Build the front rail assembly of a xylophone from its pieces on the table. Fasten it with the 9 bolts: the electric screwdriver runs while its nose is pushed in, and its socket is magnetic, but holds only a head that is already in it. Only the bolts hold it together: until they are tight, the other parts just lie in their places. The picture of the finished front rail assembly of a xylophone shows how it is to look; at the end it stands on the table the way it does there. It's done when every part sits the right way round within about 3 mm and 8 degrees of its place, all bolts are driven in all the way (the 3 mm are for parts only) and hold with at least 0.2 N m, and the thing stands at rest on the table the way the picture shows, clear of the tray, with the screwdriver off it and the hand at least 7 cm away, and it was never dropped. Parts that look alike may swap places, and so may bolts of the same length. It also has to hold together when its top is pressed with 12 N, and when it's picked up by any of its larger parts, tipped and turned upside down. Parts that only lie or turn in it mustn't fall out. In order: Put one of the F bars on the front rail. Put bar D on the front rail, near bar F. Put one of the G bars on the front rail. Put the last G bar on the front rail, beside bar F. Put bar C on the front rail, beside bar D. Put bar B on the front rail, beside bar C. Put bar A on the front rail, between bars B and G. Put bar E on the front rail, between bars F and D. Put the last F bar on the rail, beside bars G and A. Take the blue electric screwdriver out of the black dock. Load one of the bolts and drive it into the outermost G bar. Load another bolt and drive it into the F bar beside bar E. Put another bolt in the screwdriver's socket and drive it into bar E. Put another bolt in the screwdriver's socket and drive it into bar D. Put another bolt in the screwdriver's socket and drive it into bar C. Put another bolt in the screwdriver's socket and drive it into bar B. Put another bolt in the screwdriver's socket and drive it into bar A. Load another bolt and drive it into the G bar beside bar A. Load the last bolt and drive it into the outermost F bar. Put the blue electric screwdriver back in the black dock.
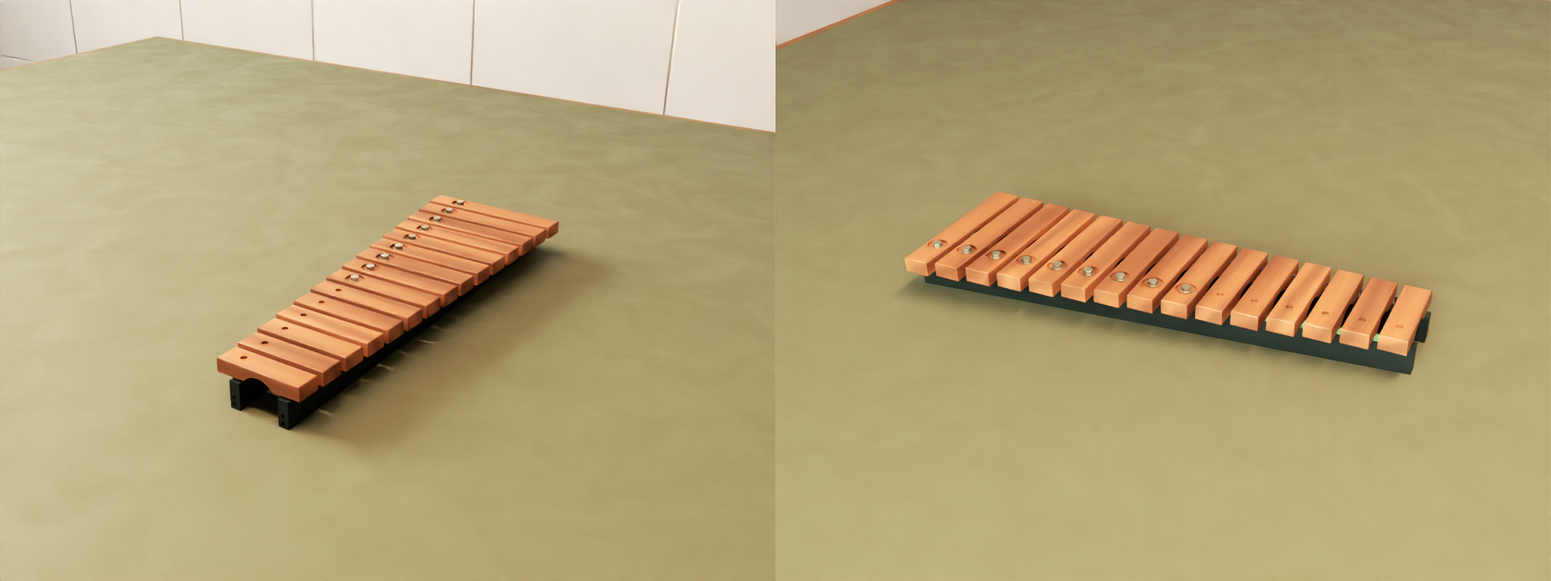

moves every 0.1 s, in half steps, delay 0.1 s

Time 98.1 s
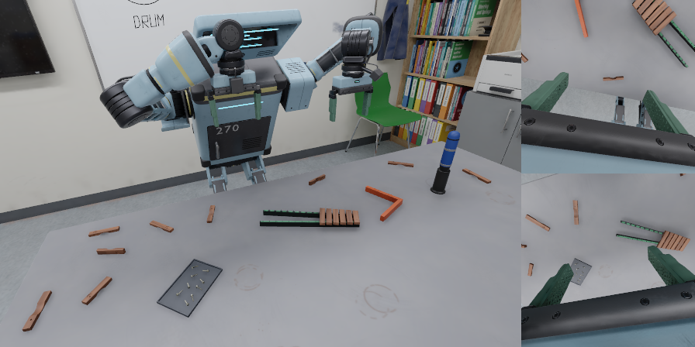C529 R479562437500600500595500531110e411542427 L567574467500600500405500469110e597516537

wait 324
R500490500 L500490500e495486504
R499474502 L500476500e488464506
R499458502498500499500e497458508 L499458502498500499500e484444508
R499448502e499448509 L499448502e484432508
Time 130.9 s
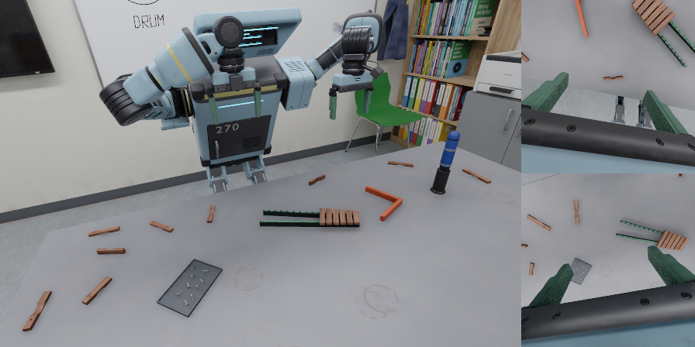C529 R479558437500600500595500531110e411536428 L567570467500600500405500469110e595509538

R499442502e497440510 L500440500e484424508
R500438503e498436513 L500438500e487420508
R500440500e498438513 L500440500e489420505
R500450500e498446513 L499448502e493426503
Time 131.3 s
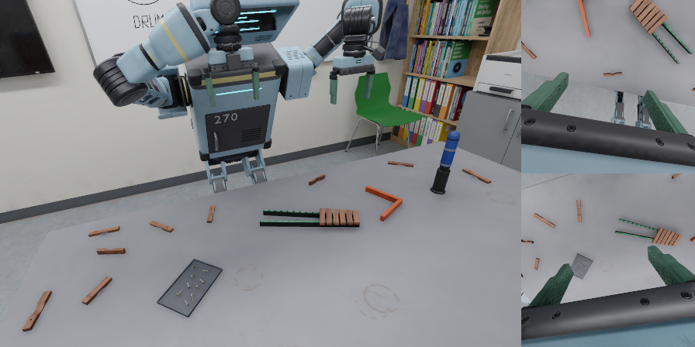C529 R479544438501600499595500531110e410523431 L566557467500600500405500469110e590494540

R501464498 L500464500e501438498
R502482497 L501482498e505458494
R501500496502500501500e503500500 L502500497502500501500
Le505494494
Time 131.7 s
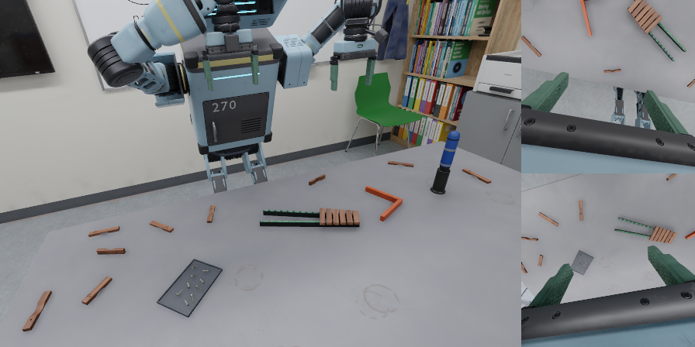C529 R479537437501600499595500531110e410516433 L566550467500600500405500469110e590485540

Re505512496
Le499490504
hold
hold
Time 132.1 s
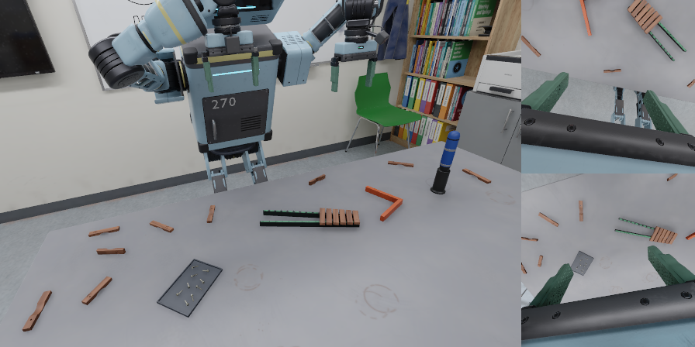C529 R479538437500600500595500531110e410517433 L566551467500600501405500469110e590485539

hold
hold
hold
hold
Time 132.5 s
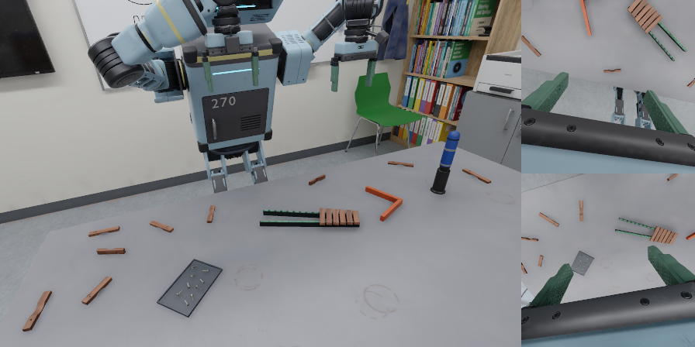C529 R479538437500600500595500531110e410517432 L566551466500600500405500469110e590485539

hold
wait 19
B501496500
B503490500
B506484500
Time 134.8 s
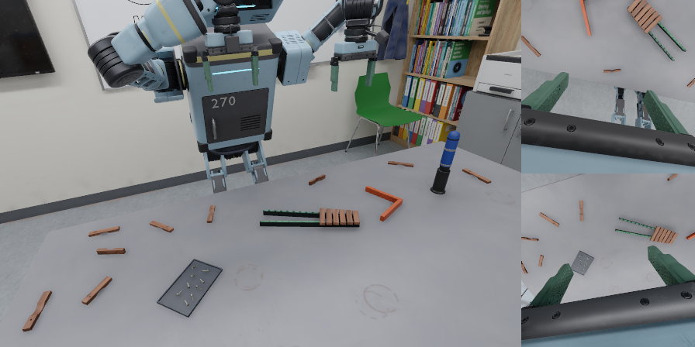C529 R478538437500600500595500531110e408517431 L566551466500600500405500469110e589485538

B508478500
B509473500
B510470500
B511468500
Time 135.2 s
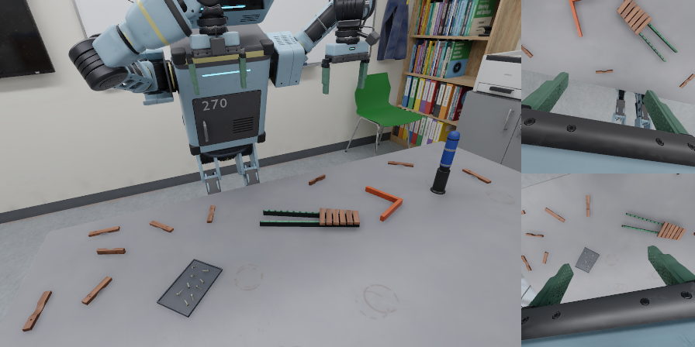C529 R468538429500600500595500531110e399517424 L556551458500600500405500469110e579485531

B512466500
B513465500
B512465500
B511466500
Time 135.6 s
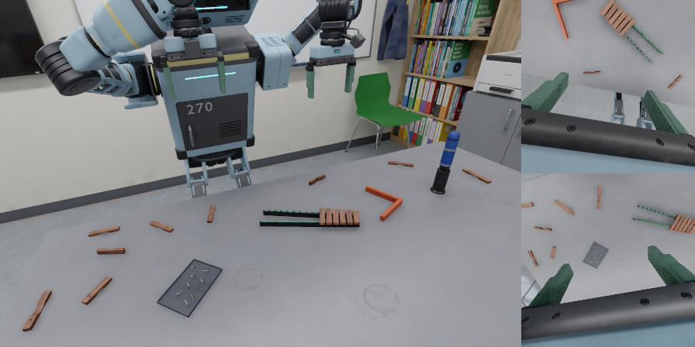C529 R456538419500600500595500531110e386517415 L543551448500600500405500469110e567485521

B511469500
B510473500
B508477500
B506482500
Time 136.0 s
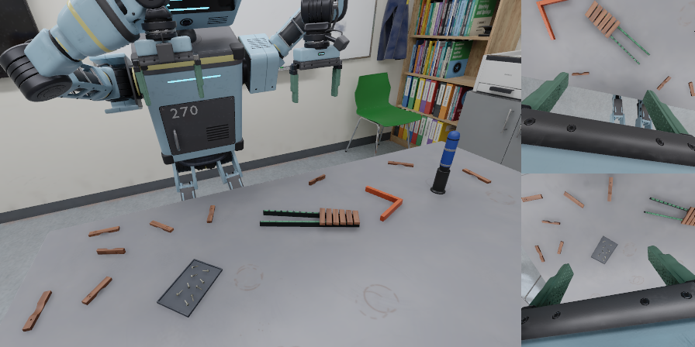C529 R445538411500600500595500531110e376517407 L532551440500600500405500469110e556485513

B504488500
B502494500
hold
R504500501
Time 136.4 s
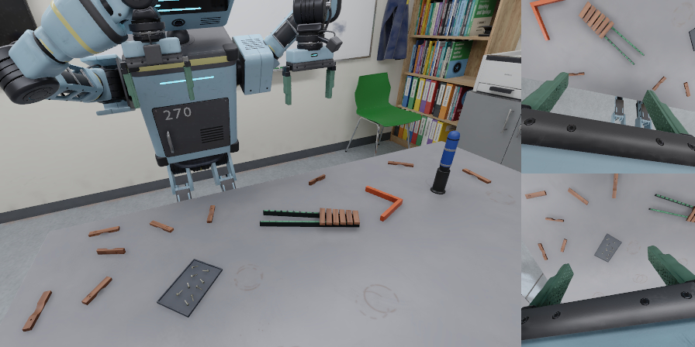C529 R442538409500600500595500531110e373517405 L529551438500600500405500469110e553485511

hold
hold
hold
hold
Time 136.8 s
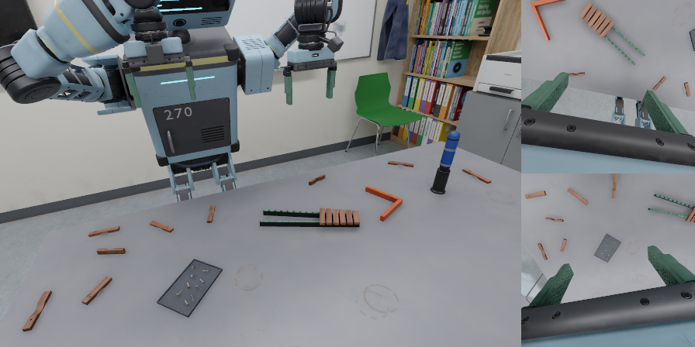C529 R442538409500600500595500531110e373517405 L530551439500600500405500469110e553485511

hold
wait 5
L502500501
L506500502500498500500
L512498504498496499500
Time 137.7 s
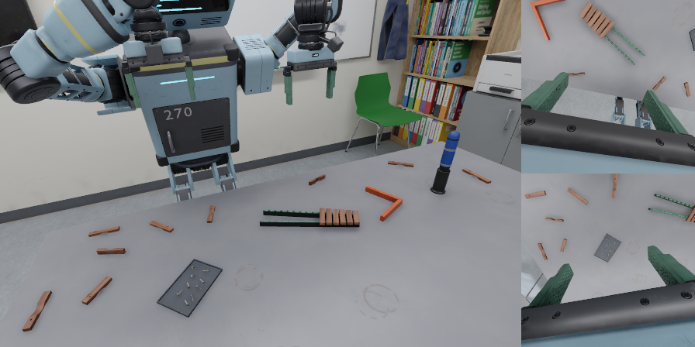C529 R442538409500600500595500531110e373517405 L530551439500600500405500469110e554485512

L520496507498494499500
L526496512498492499500e504500522
L534496515497490498500
L539494518497490498500e507502535
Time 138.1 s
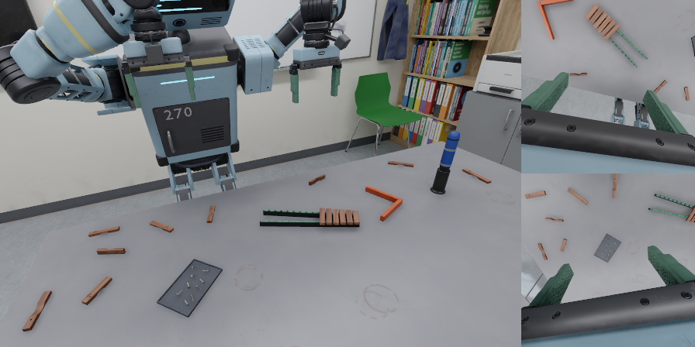C529 R442538409500600500595500531110e373517405 L536550441501600498407501463110e555486516

L544494522496488499500
L548496525496486499500e510508541
L552500530496484499500
L553500533496482499500e509514549
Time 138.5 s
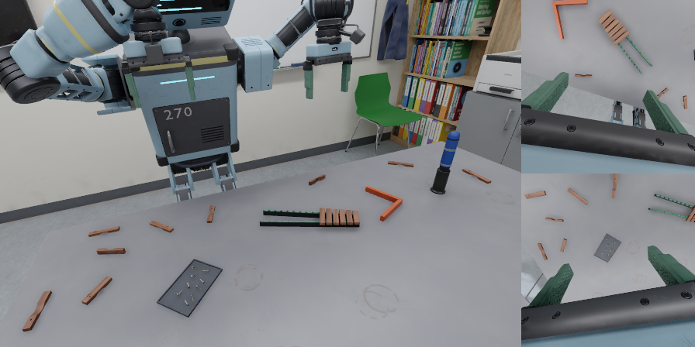C529 R442538409500600500595500531110e373517405 L546549447502600495411499454110e557488526

L553504536496482502500
L553508539496482502500e510522551
L552514540496482502500
L548518542496482505500e513532551
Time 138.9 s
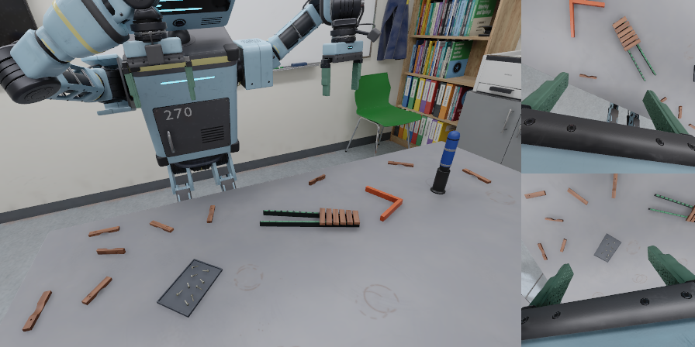C529 R442538409500600500595500531110e373517405 L558551455501600492419496442110e560494537

L544526542495484506500
L538532540495486506500
L531538535499486509500
L525542530497488510500
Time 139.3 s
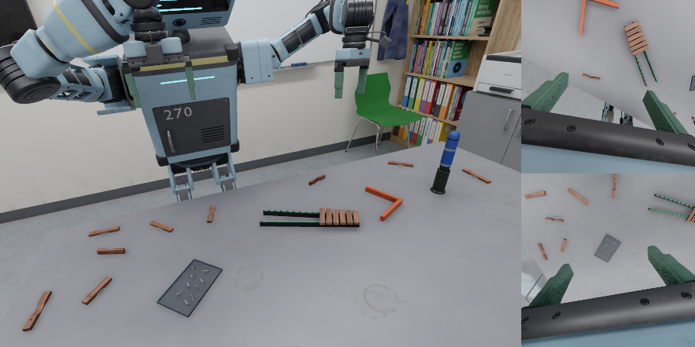C529 R443538409500600500595500531110e373517405 L566557464496599488426489433110e563504547

L517546525497490510500e513554529
L509550519499492512500e516560522
L502554511499496512500e518562513
L492556504499500512500e515564506
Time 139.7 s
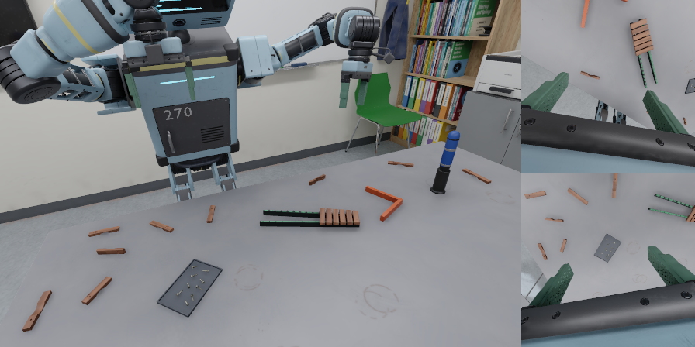C529 R442538409500600500595500531110e373517405 L568568468488598486432481429110e567517552

L485556497500502510500e517564497
L478554489500504510500e517562487
L474546481500506507500e516556482
L466550478503510507500
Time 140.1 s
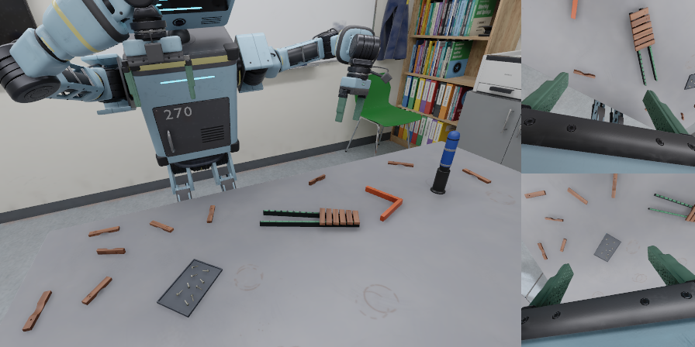C529 R442538409500600500595500531110e373517405 L564580466480597486431476431110e570530550

L464540471501512506500e515548466
L461538469502512504500
L459532468502514501500e512538457
L460526466500516500500e510524455
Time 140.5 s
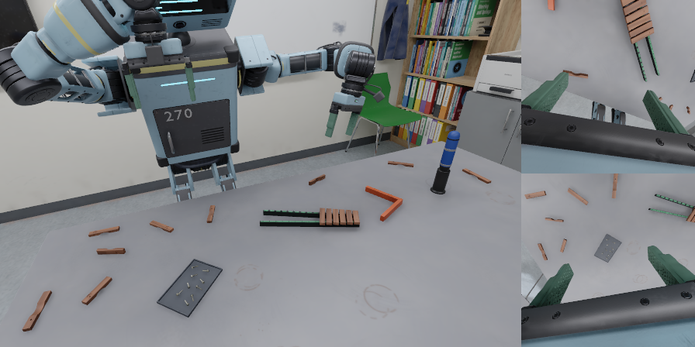C529 R443538409500600500595500531110e373517405 L556588459476597490426475438110e573540542

L460524466501516498500e507518453
Re502510497 L462522467504516495500e507516449
L465514470502516494500
L466512473501518491500e505504452
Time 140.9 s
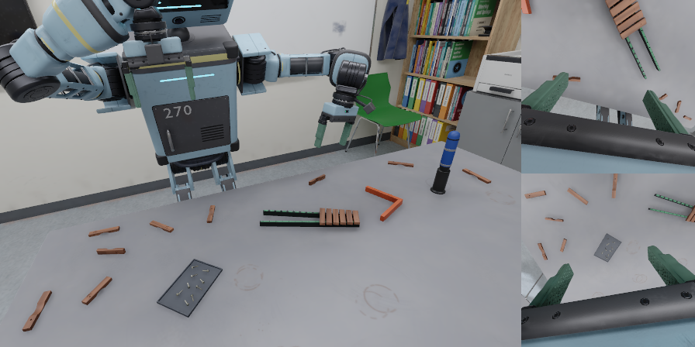C529 R442539409500600501595500531110e373518404 L548593452478597494418478447110e574544531

L469506475501516491500
L475504477503514490500e502492457
L478504479501514488500
L482502480501514488500e500484463
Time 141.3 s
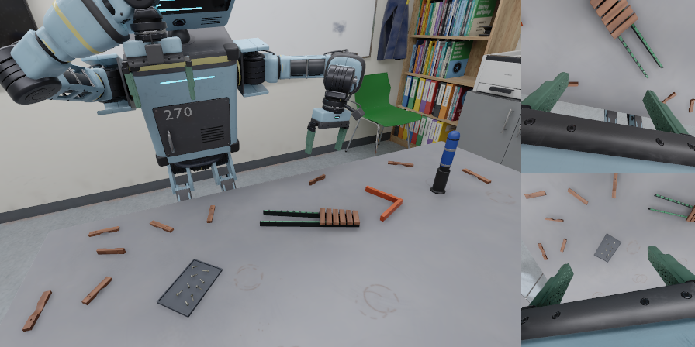C529 R442538409500600500595500531110e373517405 L542594447485599498411486457110e575542521

L485502484503512490500
L491496486501510488500e497482470
L493498490500508490500
L493498490500508490500e496482478
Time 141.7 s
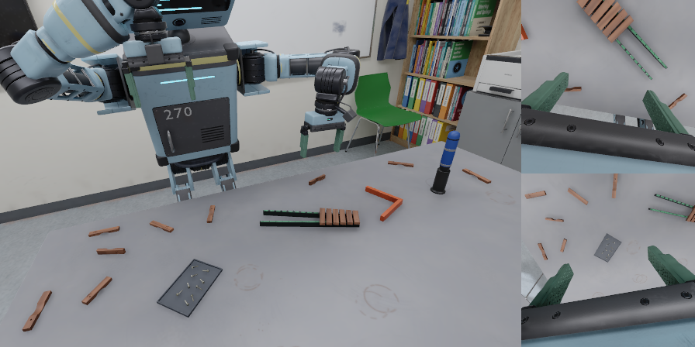C529 R442538409500600500595500531110e373517405 L539593444493600499407493465110e574539515

L496502492501506491500
L497496490500504493500
L498498496501504496500e498488489
L500498497501504496500
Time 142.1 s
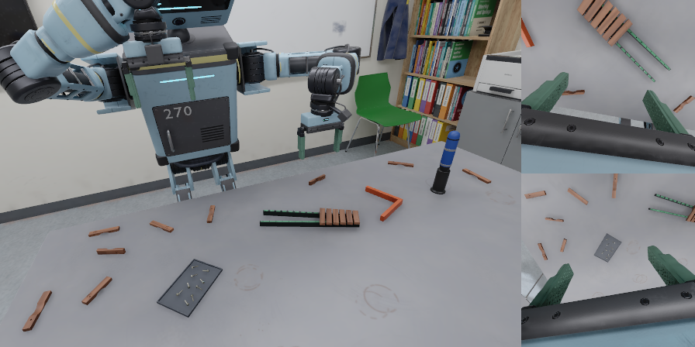C529 R442538409500600500595500531110e373517405 L538594442499600500405499468110e574536511

L500498497
hold
hold
hold
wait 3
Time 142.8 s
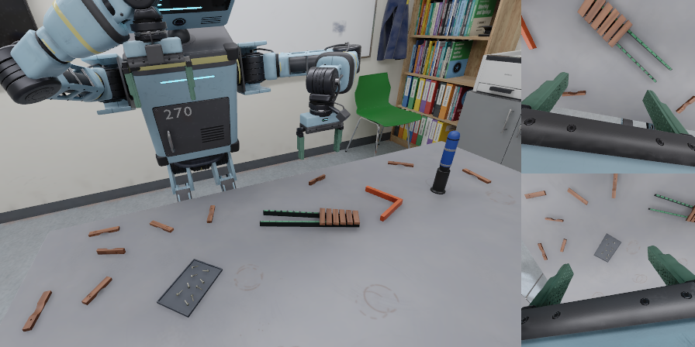C529 R442538409500600500595500531110e373517405 L538593442500600501405500469110e574536510

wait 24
R502502504501500498500
R504504508505502496500e496500499
R507506510509504494500 Le500498500
R509508514511504491500
R513506519514504488500e486504499
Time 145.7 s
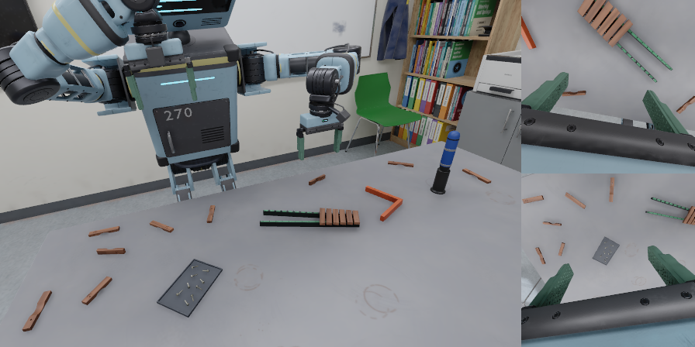C529 R444539411503600505596495529110e372518404 L538593442500600500405500469110e574535510

R514514522519506487500e484508498
R517506527522508486500e484506498
R518506533526510484500e482510497
R519506536529512484500e480512498
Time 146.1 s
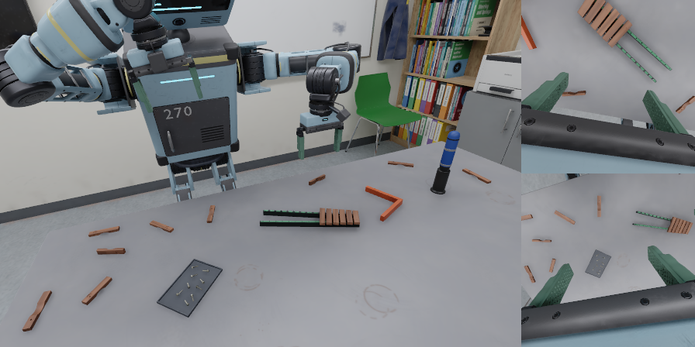C529 R447541417514597519596482522110e368520404 L538594442500600501405500469110e574537510

R520496537530514482500e476510500
R523494539536516481500e476512500
R525492540541520480500e471516499
R526482539544524480500e470516501
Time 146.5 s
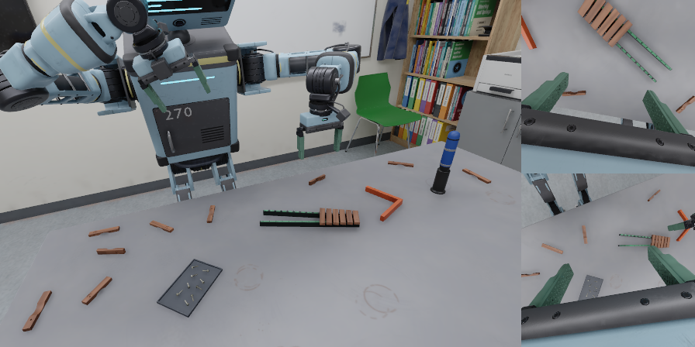C529 R452541425529587540594466505110e363522404 L538593442500600501405500469110e574536510

R526476536548526481500e467518501
R527466532552528483500e467516501
R525464523558532485500e467522501 Le500500500
R525454513559534486500e465520504
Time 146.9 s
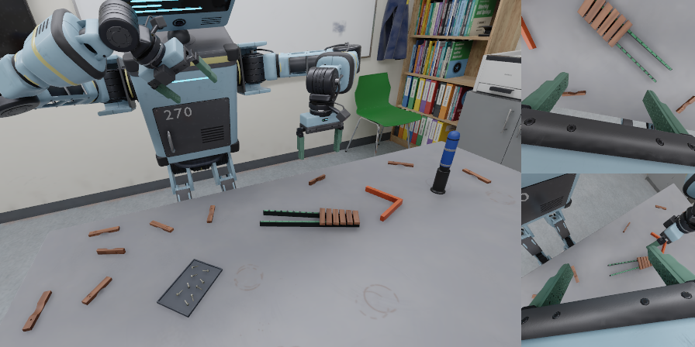C529 R457535432550563560586459471110e356526404 L538594442500600501405500469110e574536510

R524448500562538486500e463516507
R525450486567540489500e463522507
R522448469570542492500e463522507
R518452454571544494500e461520509
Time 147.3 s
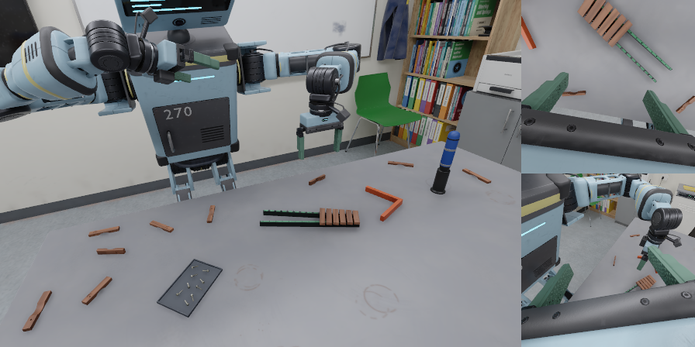C529 R463523431572527563569476431110e348530406 L538593442500600500405500469110e574535510

R514462436574546497500e460522511
R507468421577548496500e459520512
R501486407579548500500
R493504397579548503500e462520515
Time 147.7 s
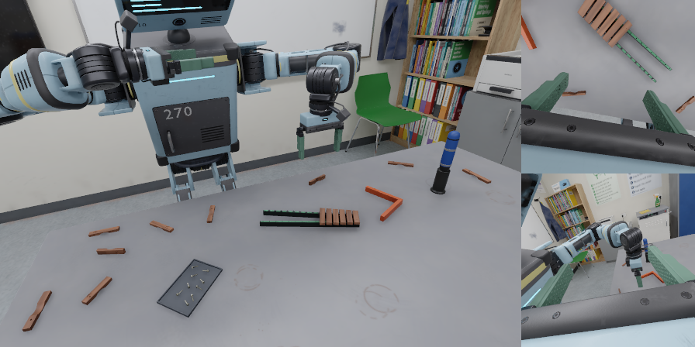C529 R466516416592495540540522411110e340534408 L538594442500600501405500469110e574536510

R484516389579550503500
R474542385580552506500
R464562385580552509500
R452578392579552510500
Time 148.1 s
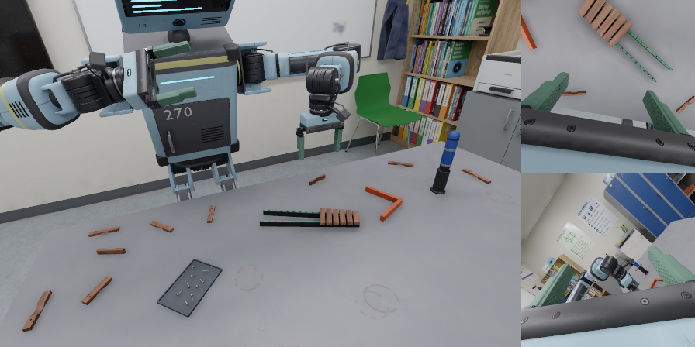C529 R461522392599488497507573432110e331538412 L538593442500600501405500469110e574535510

R441596403577552513500e464510523
R432612416575552515500
R424624435574550517500
R415632453572550517500
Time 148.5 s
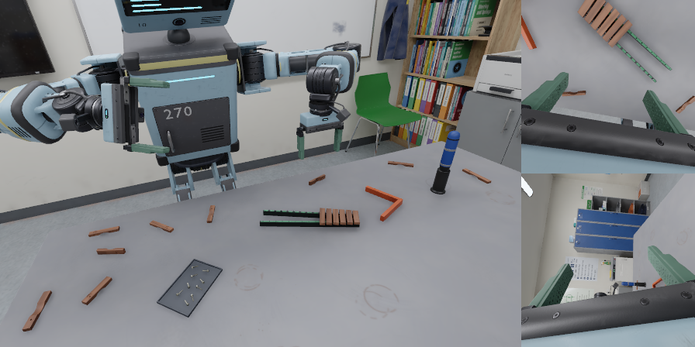C529 R448544372590512458481597487110e323541417 L538593442500600501405500469110e574535510

R408630473569550518500
R405630491566548521500
R403626509562544523500
R402618526560542523500
